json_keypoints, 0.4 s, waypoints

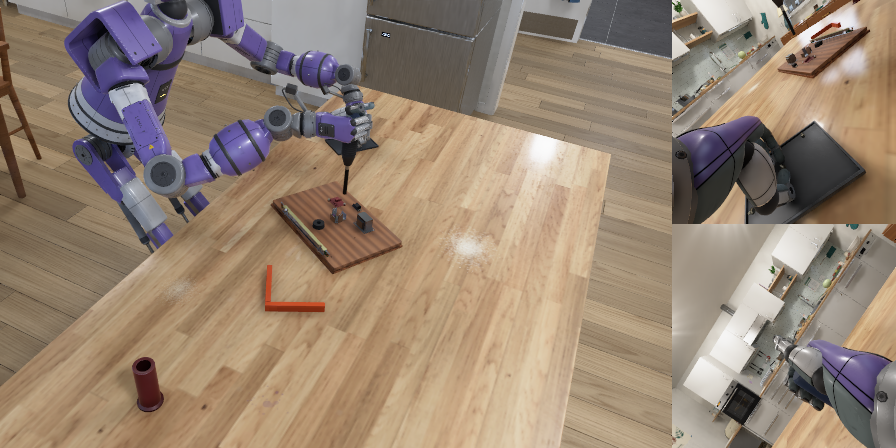R 660 -5 1076, 53 84 8, 84 -54 4, 0, tips 66 95 80, 22 39 78, 5 36 76, -11 34 74. L 500 348 759, 5 -4 -100, -76 65 -7, 4, tips 17 -33 106, 18 -61 108, 6 -43 74, -10 -40 66. Base. Camera 1054 -1205 1717, -28 74 -62, 91 41 8
{"right": {"points": [596.0, -105.6, 1066.4, 651.8, 0.7, 1075.6, 668.6, -10.1, 1076.4], "thumb": [65.8, 94.9, 80.0], "index": [21.5, 38.5, 78.3], "middle": [4.9, 36.2, 76.1], "ring": [-11.3, 34.2, 74.0]}, "left": {"points": [493.6, 352.8, 878.7, 490.9, 355.5, 758.1, 509.1, 339.9, 759.8], "thumb": [17.1, -33.1, 105.9], "index": [18.0, -61.3, 107.6], "middle": [6.1, -43.2, 74.3], "ring": [-9.8, -39.6, 65.6]}, "base": [0.0, 0.0, 0.000]}

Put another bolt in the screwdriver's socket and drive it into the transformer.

{"right": {"points": [595.7, -105.5, 1067.8, 651.5, 0.8, 1076.2, 668.4, -10.0, 1077.0], "thumb": [64.2, 95.3, 80.1], "index": [21.8, 39.6, 71.4], "middle": [5.6, 38.1, 69.0], "ring": [-11.5, 35.4, 69.2]}, "left": {"points": [493.3, 353.2, 878.8, 492.1, 354.7, 758.4, 507.3, 341.7, 759.7], "thumb": [17.7, -37.8, 106.3], "index": [19.0, -56.3, 107.6], "middle": [5.7, -43.3, 74.4], "ring": [-9.8, -39.8, 64.9]}, "base": [-0.1, -0.1, 0.000]}
